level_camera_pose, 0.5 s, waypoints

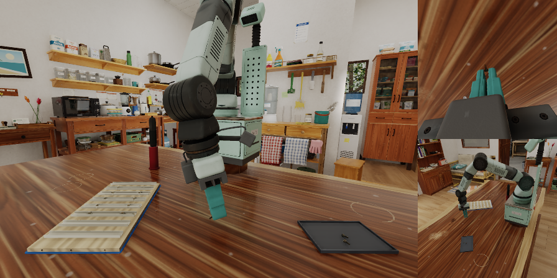R 19 202 350, 23 97 5, -20 0 98, 6. Camera 270, 0 16 99, 100 -1 0
R505550338523597505480500598006

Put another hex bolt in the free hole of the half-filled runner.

R484550348537589528440500580006
